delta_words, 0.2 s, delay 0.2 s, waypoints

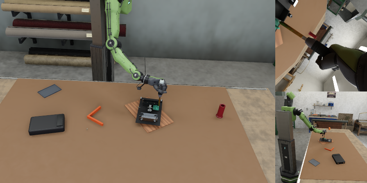R 220 979 1308, 43 5 -90, 90 3 43, 0, tips 35 64 103, 20 38 67, 5 37 67, -9 35 60. Base. Camera 1953, 3 60 80, 100 -4 0

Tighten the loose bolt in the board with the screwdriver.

R down 4 near 1 tipaway 0t499501500i500507491m500510492r499509493 B500500500
